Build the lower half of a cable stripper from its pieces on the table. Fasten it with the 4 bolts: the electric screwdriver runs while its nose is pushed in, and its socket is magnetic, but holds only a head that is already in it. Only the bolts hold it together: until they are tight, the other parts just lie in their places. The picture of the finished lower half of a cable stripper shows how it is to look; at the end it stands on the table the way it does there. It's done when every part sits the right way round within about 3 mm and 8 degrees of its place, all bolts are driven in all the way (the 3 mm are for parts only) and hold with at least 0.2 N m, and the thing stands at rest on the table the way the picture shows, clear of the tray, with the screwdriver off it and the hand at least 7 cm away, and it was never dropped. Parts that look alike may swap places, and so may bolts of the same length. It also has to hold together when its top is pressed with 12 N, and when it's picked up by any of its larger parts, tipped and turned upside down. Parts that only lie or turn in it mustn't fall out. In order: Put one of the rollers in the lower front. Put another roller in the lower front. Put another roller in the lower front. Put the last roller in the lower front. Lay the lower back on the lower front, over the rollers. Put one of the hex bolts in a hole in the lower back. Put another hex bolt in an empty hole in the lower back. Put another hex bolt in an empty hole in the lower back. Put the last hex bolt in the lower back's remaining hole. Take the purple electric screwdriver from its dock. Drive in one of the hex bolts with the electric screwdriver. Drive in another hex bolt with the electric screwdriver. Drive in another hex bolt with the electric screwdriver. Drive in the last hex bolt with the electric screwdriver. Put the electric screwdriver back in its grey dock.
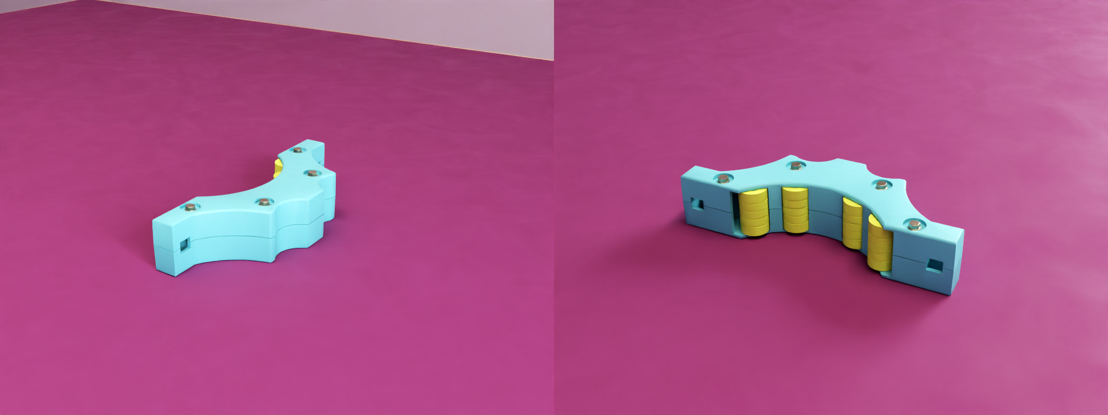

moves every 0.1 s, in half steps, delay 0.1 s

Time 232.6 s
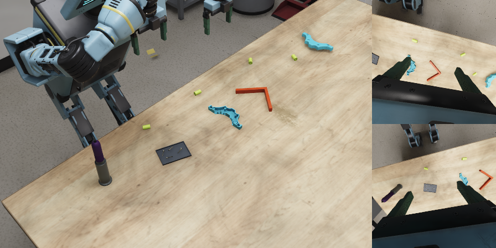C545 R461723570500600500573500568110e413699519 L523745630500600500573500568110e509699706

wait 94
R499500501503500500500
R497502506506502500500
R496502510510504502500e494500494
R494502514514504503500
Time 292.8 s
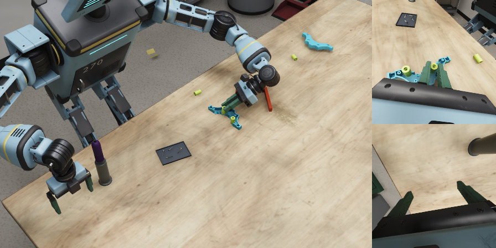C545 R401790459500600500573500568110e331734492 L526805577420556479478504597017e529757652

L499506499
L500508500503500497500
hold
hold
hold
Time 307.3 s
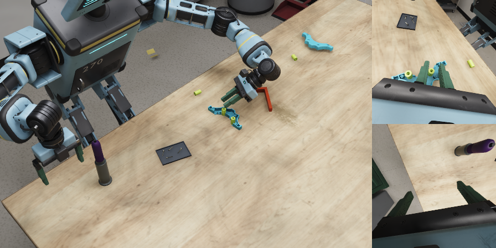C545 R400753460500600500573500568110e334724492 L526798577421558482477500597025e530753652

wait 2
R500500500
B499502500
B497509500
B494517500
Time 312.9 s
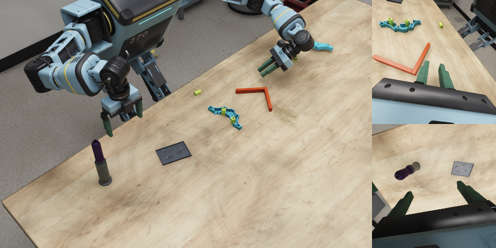C545 R441753505500600500573500568110e376724537 L567798622421558482477500597025e572753697

R506502509499496499460 L503500506501504496500
R514506520499492499460 L507500513501510490500
R522512537497484497460 L514500523502518482500
R532518553496478496463 L524500533500524475500
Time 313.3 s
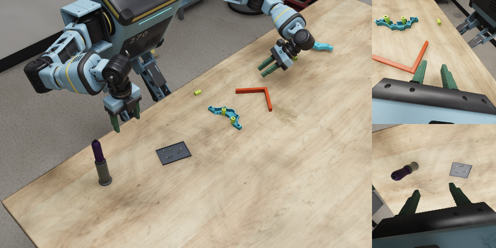C545 R444755510501600499568500573058e375724537 L569798625424564488485501599036e572751697

R542524571496472493500 L532498544499534465500
R552528587494468491500 L539498551499540456500
R550528591496466490500e506504497 L546498553496544453500
R549526590496466490500 L552496553492548452500
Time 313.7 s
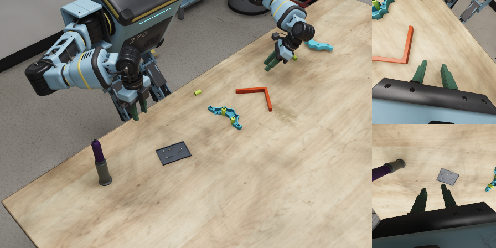C545 R453760525507600495553500585036e376726537 L576798634443582504510503599036e573746700

R549526590496466490500 L552492553488548450500
R549528590497464489500 L553492551483548452500
R549530587497464489500 L556494551479548453500
R547532582499466490500e535508493 L558498547476546456500e487480586
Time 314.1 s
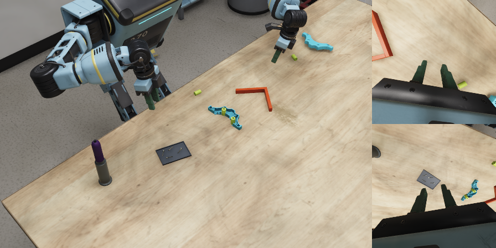C545 R464766544516599495528500596036e380728536 L588796645479597508546503589036e573740711

R546536584499466490500 L553502546471546459500
R546540584500466489500 L549504544466548463500
R546544584501466490500 L545504543464548466500
R547542582500466489500 L544502539461548469500
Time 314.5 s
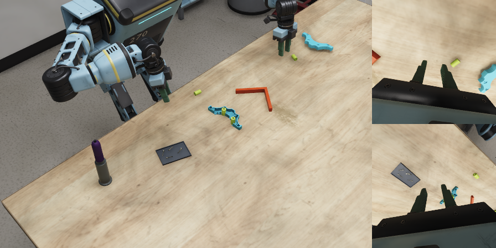C545 R476776565525597500499500600036e392733534 L600797657511598483578502562036e566737738

R549544584502464487500e559524498 L542506537461544474500
R550546585503464489500 L538510536463540480500e457490568
R547548582503466489500 L532512533470532484500
R545548580503466489500 L527510527476524487500
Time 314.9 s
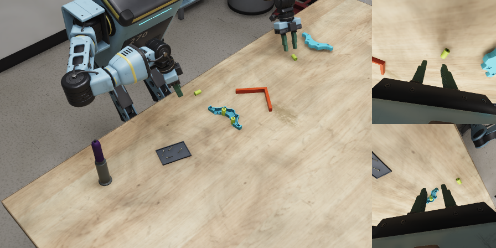C545 R486785584532594509473500596036e406738534 L609798664517587453594501535036e557735753

R540554584504466490500 L518512521485516493500
R540550584504468490500 L514506514490510496500
R535544575504474493500 L507504507
R529536564503478494500
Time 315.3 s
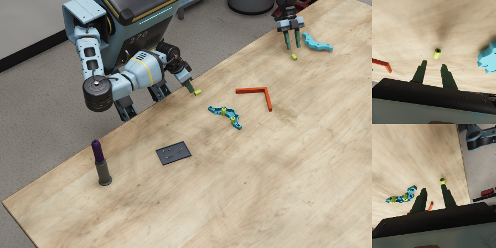C545 R494796600534592519452500588036e417746537 L612800668516582445596500527036e555734755

R521528547503486494500
R514520528503492497500
R507510513
R501504504
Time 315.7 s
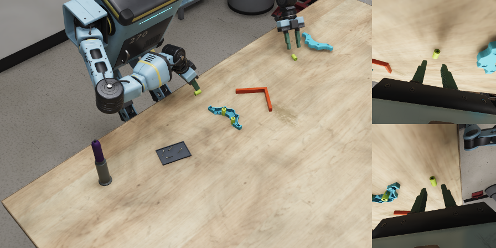C545 R498801608535591524444500583036e425752540 L612800668516582445596500527036e555734755

hold
hold
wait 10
R500502500500500500494
R503506500
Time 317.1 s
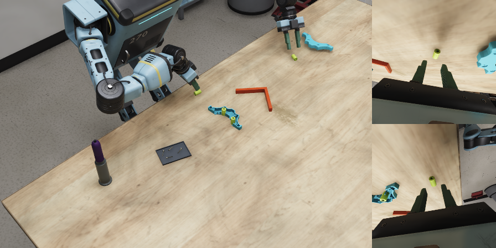C545 R498801609535591524444500583036e425752540 L612800668516582445596500527036e555734755

R503512500
R500522500
R500530500
R501532499e497512503
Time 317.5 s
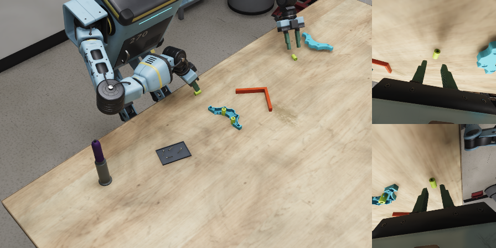C545 R499804609535591524444499583030e425754541 L612800668516582445596500527036e555734755

R503532497
R501528499 L500502500
R500520500
R499512499
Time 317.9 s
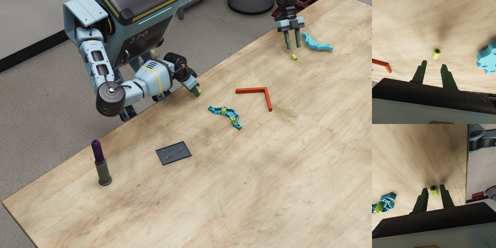C545 R499811608535591524444500583030e425757542 L612800668516582445596500527036e555734755

R499506499
hold
R499504499500500500470
hold
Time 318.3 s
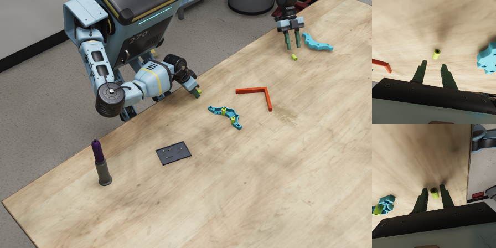C545 R499812608535591524444500583030e424758542 L612800668516582445596500527036e555734755

hold
hold
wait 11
R499500501
R497496503
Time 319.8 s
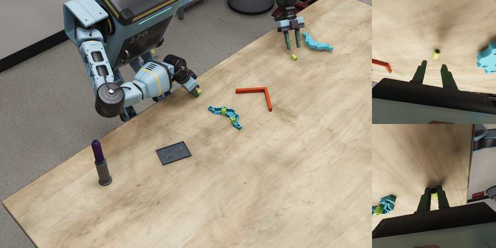C545 R499812608535590524444500583017e424758542 L612800668516582445596500527036e555734755

R499486501499498501500
R499478499499496501500
R499472499499492504500
R497468497494484508500
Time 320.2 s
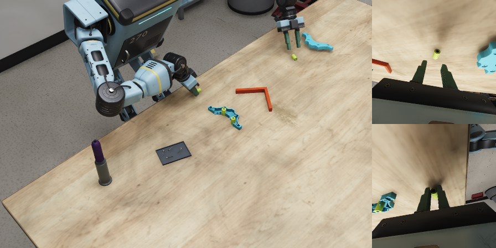C545 R498809608534591524442500582017e425755541 L612800668516582445596500527036e555734755

R499468496490474513500
R501474493486464517500
R503482489481454521500
R503488483476446524500
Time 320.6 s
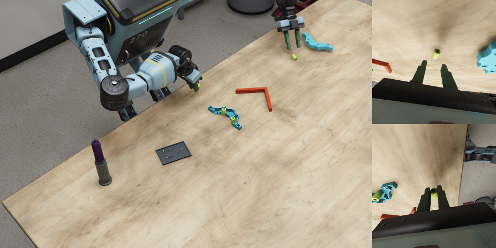C545 R498803607521595523428499570017e430749542 L612800668516582445596500527036e555734755

R503492477472440522500e561452525
R506494472469438520500
R510494470467440515500
R514494472466440511500
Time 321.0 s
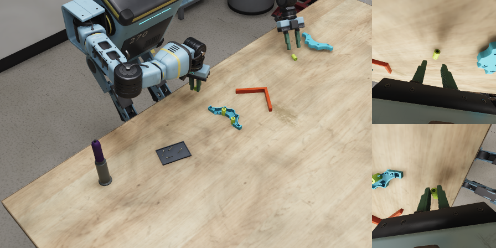C545 R500801601496600504404495528017e446737549 L612800668516582445596500527036e555735755

R516496470465440507500
R517494472465438504500
R519492473463438500500e528460526
R520492475465440495500
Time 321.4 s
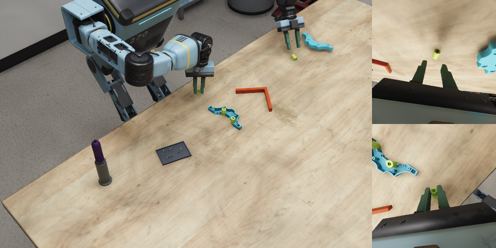C545 R503800596495598479401492489017e452732553 L612800668516582445596500527036e555734755

R523494475466440491500
R524494473466438488500
R526492475468438484500
R526494478470440481500
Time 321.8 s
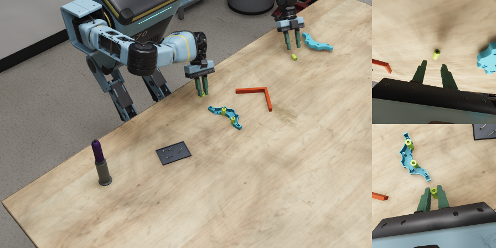C545 R507798590516588455416489447017e455725556 L612801668516582445596500527036e556734755

R526496480473438479500e477474486
R526494480476438476500
R526494483479438473500
R527494488483438472500
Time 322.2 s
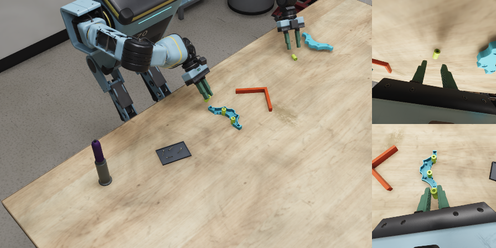C545 R514797585556570456451485414017e448720551 L612800668516582445596500527036e556734755

R528494489485440470500
R527498490489444472500
R521504493493452476500e432544457
R517506492495462480500 Le500506500
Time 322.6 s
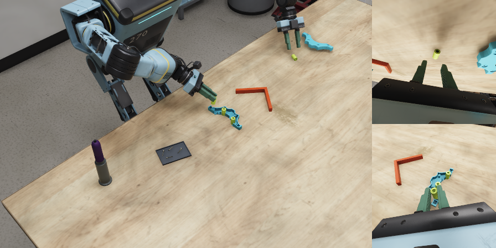C545 R520796583583552480489481402017e435724542 L612800668516582445596500527036e555735755

R513506490496472484500e454540476
R509504492499484490500 Le501494499
R503508494500492494500
hold
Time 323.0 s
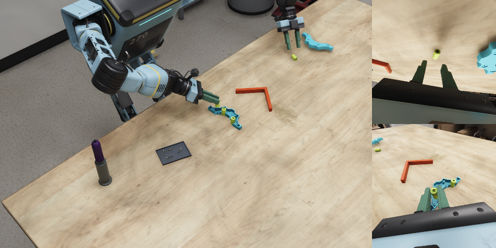C545 R522798581590544495504479402017e428730539 L612800668516582445596500527036e555734755

R501504499
hold
hold
hold
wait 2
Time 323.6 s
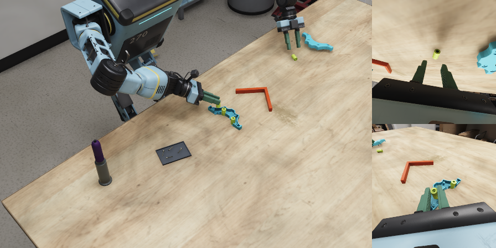C545 R522798581590543495505479402017e428730539 L612800668516582445596500527036e555734755

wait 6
R499504501
R497508500497500500500
R499510501496500501500e500512500
R499510501496500501500
R500510500e496518499
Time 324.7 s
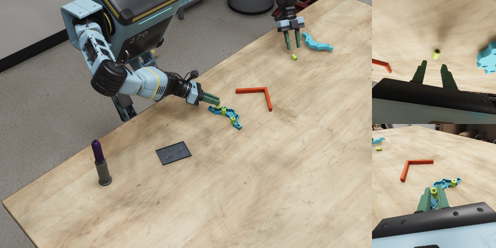C545 R522800581590544494505477403017e428732539 L612800668516582445596500527036e555734755

R500512500496500501500
R499512499e499516499
R499510499
R499510499
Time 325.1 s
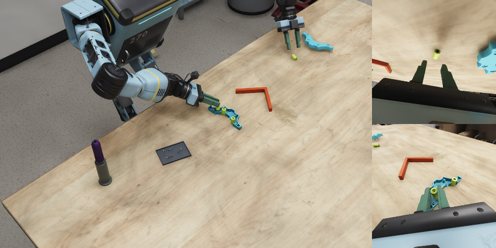C545 R522803581589544493505475403017e427736539 L612801668516582445596500527036e555735755

R500508500
R500510500
R500508500
R499506499
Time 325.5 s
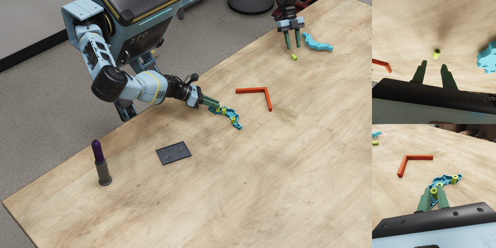C545 R522804581590544493505475403017e427737539 L612800668516582445596500527036e555735755

R497504500
R499504501
R500504500
R501502499
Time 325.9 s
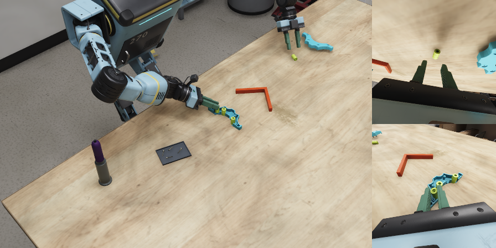C545 R521805581590544493505475403017e427738539 L612800668516582445596500527036e555735755

R503502497
hold
hold
R501502499
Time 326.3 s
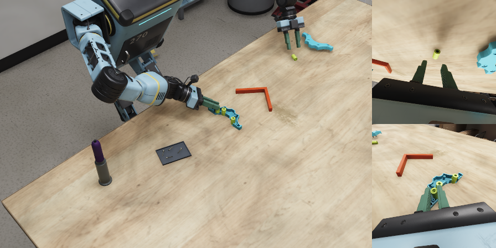C545 R522805581590544493505475403017e427738539 L612800668516582445596500527036e555735755

R500504497
R499502496
hold
R500502497
R503502497
